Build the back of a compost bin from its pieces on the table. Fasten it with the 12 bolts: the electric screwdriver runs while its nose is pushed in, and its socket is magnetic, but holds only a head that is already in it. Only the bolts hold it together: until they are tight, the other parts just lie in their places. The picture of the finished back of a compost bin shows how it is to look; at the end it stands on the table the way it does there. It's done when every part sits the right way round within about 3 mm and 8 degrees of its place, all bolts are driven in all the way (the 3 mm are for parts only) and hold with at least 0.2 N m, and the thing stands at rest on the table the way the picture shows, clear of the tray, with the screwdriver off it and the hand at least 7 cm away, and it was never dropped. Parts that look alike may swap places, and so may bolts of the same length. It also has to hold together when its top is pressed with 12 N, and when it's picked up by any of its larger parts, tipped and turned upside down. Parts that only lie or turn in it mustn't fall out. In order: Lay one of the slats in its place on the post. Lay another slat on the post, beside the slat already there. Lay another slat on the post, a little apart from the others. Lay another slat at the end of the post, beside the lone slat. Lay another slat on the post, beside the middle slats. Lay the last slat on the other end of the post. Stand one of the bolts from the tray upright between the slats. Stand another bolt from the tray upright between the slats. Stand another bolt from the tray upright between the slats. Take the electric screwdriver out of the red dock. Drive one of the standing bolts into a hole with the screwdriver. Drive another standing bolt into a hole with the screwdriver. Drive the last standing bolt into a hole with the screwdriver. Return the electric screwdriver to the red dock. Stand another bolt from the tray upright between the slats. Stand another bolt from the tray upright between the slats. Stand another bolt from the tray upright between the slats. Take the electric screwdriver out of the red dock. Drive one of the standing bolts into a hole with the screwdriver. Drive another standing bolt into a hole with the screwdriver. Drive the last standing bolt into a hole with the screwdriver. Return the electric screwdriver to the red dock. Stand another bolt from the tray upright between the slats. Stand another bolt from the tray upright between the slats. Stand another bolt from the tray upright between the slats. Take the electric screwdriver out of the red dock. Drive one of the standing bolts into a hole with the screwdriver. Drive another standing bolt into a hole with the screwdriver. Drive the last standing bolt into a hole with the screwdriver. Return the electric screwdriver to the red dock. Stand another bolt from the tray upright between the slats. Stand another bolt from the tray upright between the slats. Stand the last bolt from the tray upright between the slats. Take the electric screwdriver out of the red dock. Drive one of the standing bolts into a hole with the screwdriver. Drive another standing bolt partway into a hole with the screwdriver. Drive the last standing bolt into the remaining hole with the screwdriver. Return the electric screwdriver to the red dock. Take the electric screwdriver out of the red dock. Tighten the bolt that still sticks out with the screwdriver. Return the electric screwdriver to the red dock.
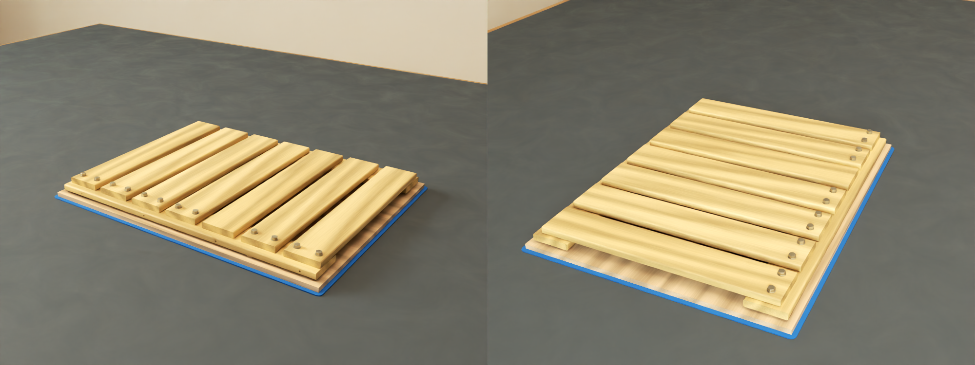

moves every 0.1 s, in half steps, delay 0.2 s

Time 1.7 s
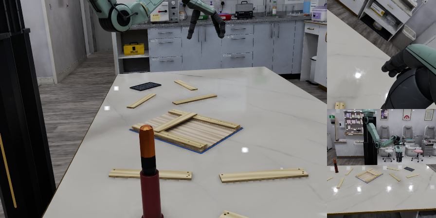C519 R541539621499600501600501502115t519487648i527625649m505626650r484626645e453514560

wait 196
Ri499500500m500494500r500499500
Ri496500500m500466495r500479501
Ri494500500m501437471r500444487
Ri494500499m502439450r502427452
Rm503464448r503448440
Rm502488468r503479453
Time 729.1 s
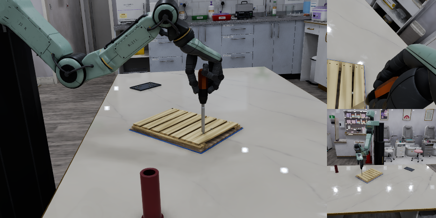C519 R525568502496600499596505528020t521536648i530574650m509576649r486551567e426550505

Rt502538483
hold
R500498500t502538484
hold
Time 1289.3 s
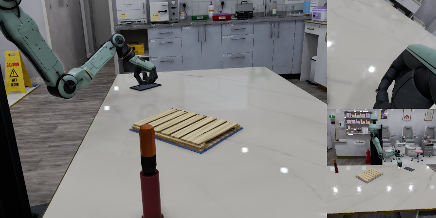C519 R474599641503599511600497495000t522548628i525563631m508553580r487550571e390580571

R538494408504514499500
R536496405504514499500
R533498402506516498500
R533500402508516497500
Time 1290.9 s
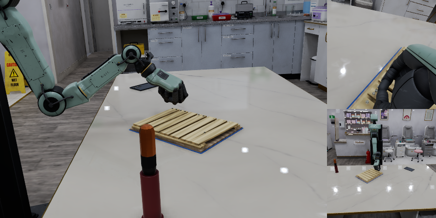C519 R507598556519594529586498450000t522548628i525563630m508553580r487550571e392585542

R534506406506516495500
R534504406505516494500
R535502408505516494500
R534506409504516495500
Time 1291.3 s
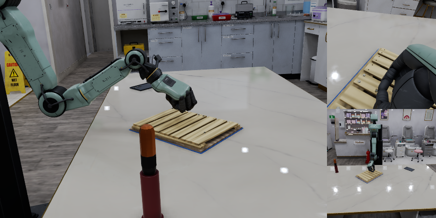C519 R515598535525592531580499440000t522548628i525563630m508553580r487550571e396583536

R534506409504516495500
R535506411504516495500
R531504421504514495500
R522504443502510496500
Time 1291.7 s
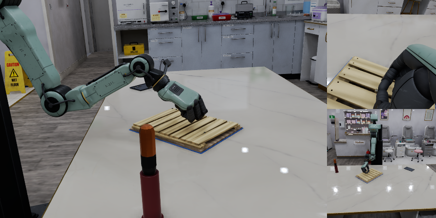C519 R523599514532589532572499431000t522548628i525563630m508553580r487550571e402581530

R513504468500506497500
R506502488
hold
hold
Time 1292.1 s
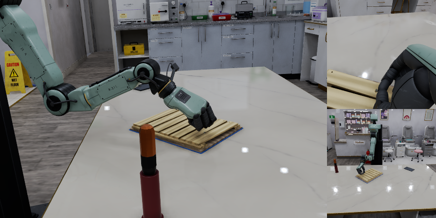C519 R528600503536588532568499427000t522548628i525563630m508553580r487550571e405579527

hold
hold
hold
hold
hold
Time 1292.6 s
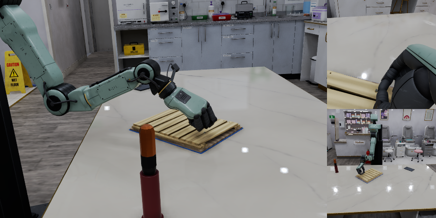C519 R528600503536588531568498426000t522548628i525563630m508553580r487550571e404579527

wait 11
R506508508
R515516516
R519518521502500499500
R519518521
R511516514
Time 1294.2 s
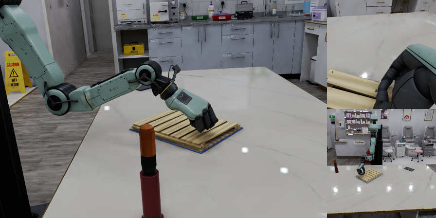C519 R530603505536588531568498426000t522548628i525563630m508553580r487550571e406579528

R505510506
hold
hold
R498500501
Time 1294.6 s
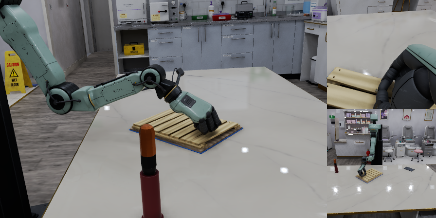C519 R532606508537588532568498427000t522548628i525563630m508553580r487550571e406578528

R498502501
hold
hold
hold
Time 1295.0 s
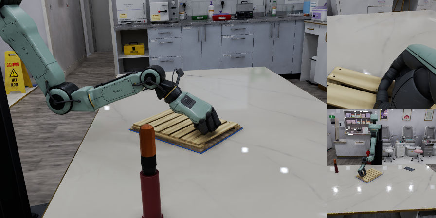C519 R532606508537587532568498427000t522548628i525563630m508553580r487550571e406579529

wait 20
R500500497
hold
hold
hold
hold
hold
hold
hold
hold
hold
hold
hold
hold
hold
Rt500503498
hold
hold
hold
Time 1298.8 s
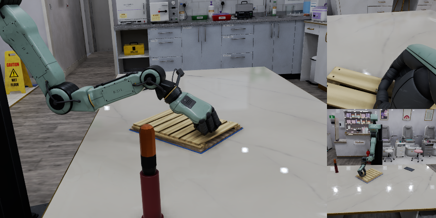C519 R532606508537587532568498426000t522548628i525563630m508553580r487550571e406579528

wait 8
Rt500502499i500499500
Rt500501500i500499500
Rt500499500i500501500
hold
Rt500498500i500502500
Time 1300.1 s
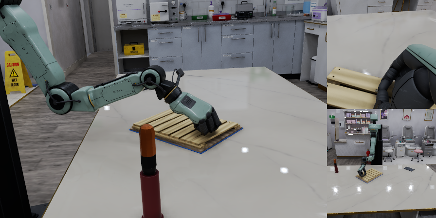C519 R532606508537587532568498427000t522548629i525563631m508553580r487550571e406579528

Rt500498500
Rt500497500i499504500m500500503r500499504
Rm500500505r500499505
Rm500500506r500499506
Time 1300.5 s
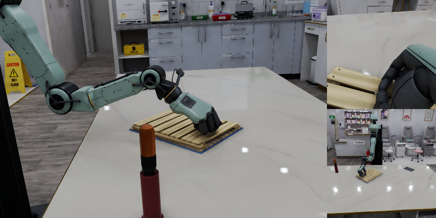C519 R532606508537587532568498427000t522546629i525565631m508553581r487550572e406579528

Ri500501500m500499504
Rm499500503r500499503
Rm499500503
R500498500
R499490498
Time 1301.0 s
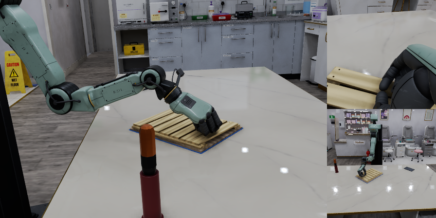C519 R532606508537587532568498427000t522545628i525568631m508552588r487548579e406579528

R494484495
R485482487
R480484480
R481486479
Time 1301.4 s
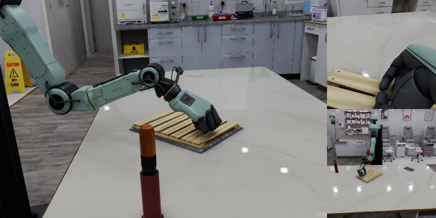C519 R531603506537587532568498426000t522545628i525568631m508552589r487548579e405579528

R485490484
R491494492
hold
R500500500
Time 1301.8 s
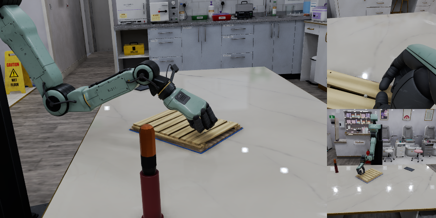C519 R527601503537587532568498426000t522545628i525568631m508552589r487548579e404579527

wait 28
R500496500
R498484504
R497476515498496501500
R489482538497492502500
R484490562497486502500
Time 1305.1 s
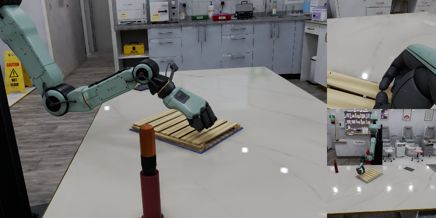C519 R527598504537588532568498427000t522545628i525568631m508552589r487548579e404579527

R480498583496482505500
R479502594495480506500
R477504598494478505500
R475504599495478504500
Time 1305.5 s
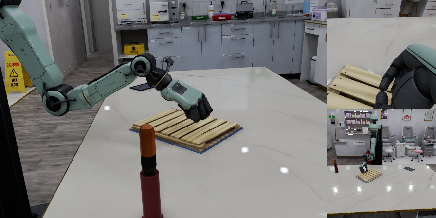C519 R523597519530590533576498435000t522545628i525568631m508552589r487548579e401581532

R477502598495478504500
R477500598495476504500
R479500601495476504500
R481500600495478504500
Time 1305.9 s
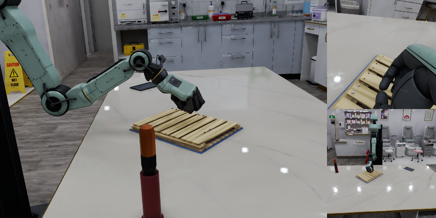C519 R517597541522592532586497449000t522545628i525568631m508552589r487548579e397583538

R478502597495478504500
R477500595495478504500
R478500597494478502500
R478500600494478502500
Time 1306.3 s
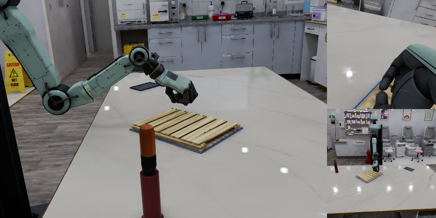C519 R512598563515594531593497464000t522545628i525568631m508552589r487548579e396583544

R478500600494478502500
R478500600494478502500
R473500601494478502500
R473500601494478502500
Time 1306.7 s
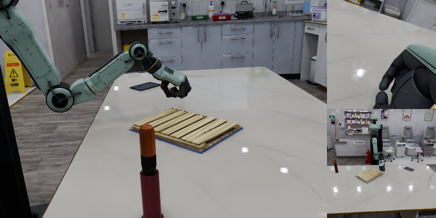C519 R507598585509596527598497480000t522545628i525568631m508552589r487548579e397582550

R475500597494478502500
R475498597494478499500
R473496596494478499500
R473496596494478499500
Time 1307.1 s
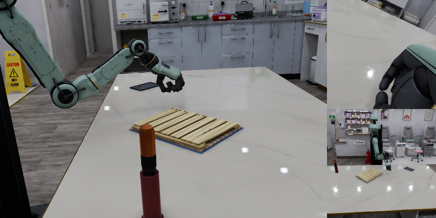C519 R501598608503597523600497497000t522545628i525568631m508552589r487548579e398581558

R474498598494478499500
R475500599494478499500
R478500600494478499500
R478502597494478499500
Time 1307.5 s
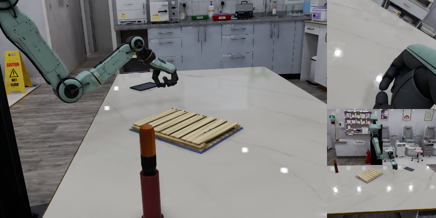C519 R494598629500598518599497514000t522545628i525568631m508552589r487548579e400578567

R475504597494478499500
R474506598496478498500
R475508597495478496500
R477512595495480496500
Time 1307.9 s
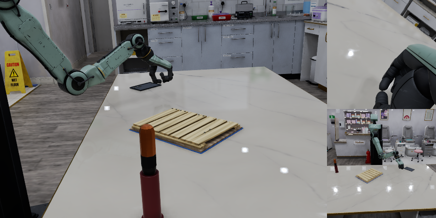C519 R489599651498599512595498531000t522545628i525568631m508552589r487548579e403572577

R475514597495480496500
R474516598495478496500
R474518598496478495500
R476518594498480497500
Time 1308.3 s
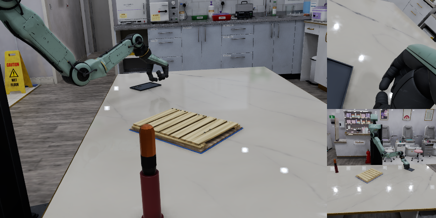C519 R483602673499600506589498546000t522545628i525568631m508552589r487548579e405565589

R479516584498482497500
R485514567498486497500
R492516539499492498500
R497514515502496499500
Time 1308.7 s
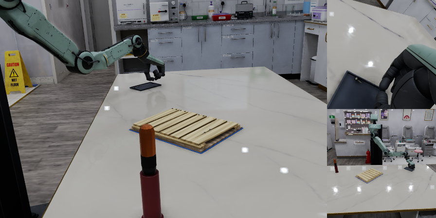C519 R478606692500600502581498559000t522545628i525568631m508552589r487548579e406555601

R501508502
R502502499
R502500499
hold
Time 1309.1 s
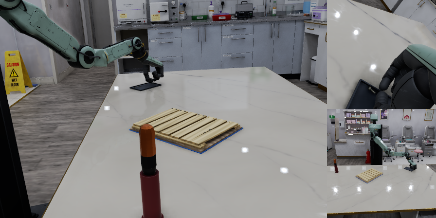C519 R477608696501600502579498561000t522545628i525568631m508552589r487548579e406554602

hold
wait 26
R498500501t500498500i499502500
R492502509500504500500t500495500i499505500
R484504515500506500500
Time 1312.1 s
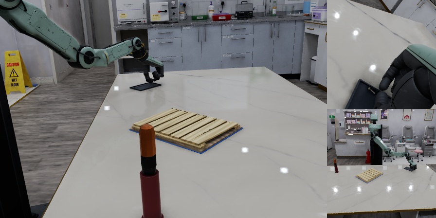C519 R477608696501600502579498561000t522544628i524569631m508552589r487548579e406554602

R484508515500504500500
R487508512500504500500
R493506508
R497506502
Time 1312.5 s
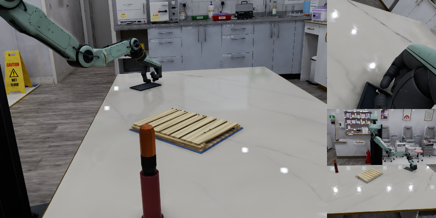C519 R474610699501600502581498558004t522540628i524573631m508552589r487548579e405553604

R500504500
hold
hold
hold
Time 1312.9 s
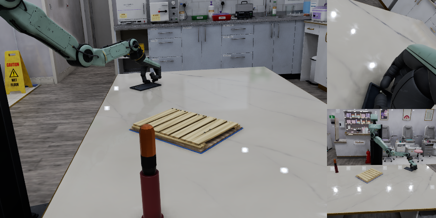C519 R474611700501600502581498558004t522540628i524573631m508552589r487548579e405553605

R500502500
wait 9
Ri500501500
hold
hold
R500500500500498500500
R500500500500496500500
R499500498500494500500
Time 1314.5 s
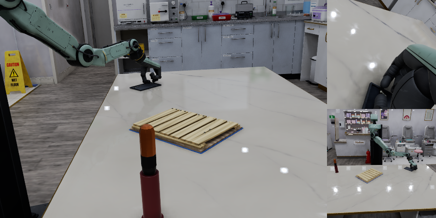C519 R474611700501600502581498559005t522539628i524574630m508552589r487548579e405553605

R499500498500494500500
R499500498500494500500
R498500497500494500500i500499500
R498500497500494500500
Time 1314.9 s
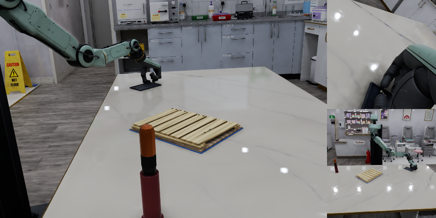C519 R474611700501600502578498562005t522539628i524575631m508552589r487548579e405553604

R499500498500494500500
R500500500500494500500i500499501
R500500500500494500500
R499500498500494500500
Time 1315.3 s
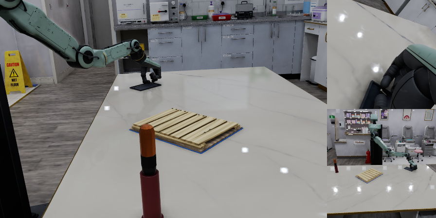C519 R474611699501600502575498566005t522539628i524573630m508552589r487548579e405554603

R499502498500494500500
R499502498500494500500
R499502498500494500500i499499500
R499502498500494500500
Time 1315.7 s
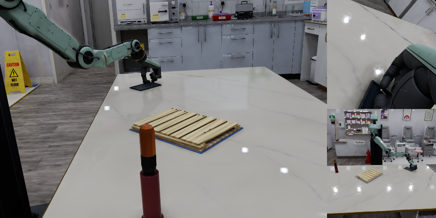C519 R473611699501600503572497569004t522539628i524573631m508552589r487548579e405554602

R499502498500494500500
R499502498500494500500
R500500497500494500500
R500500497500494500500
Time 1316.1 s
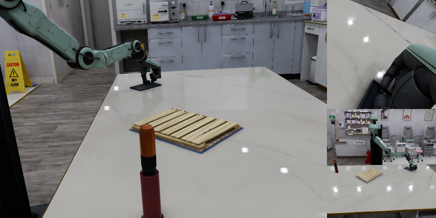C519 R473611699501600503569497573004t522539628i524573631m508552589r487548579e406555601

R500500497500494500500i499500499
R499500498500494500500
R500500500500494500500
R500498500501494502500
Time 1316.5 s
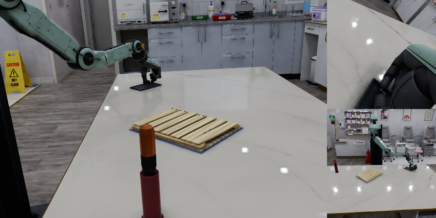C519 R473611698501600503565497576004t522540628i524573630m508552589r487548579e406556601

R500498500500494500500i500501500
R499500498500494500500
R497500500500494500500
R500498500500494500500
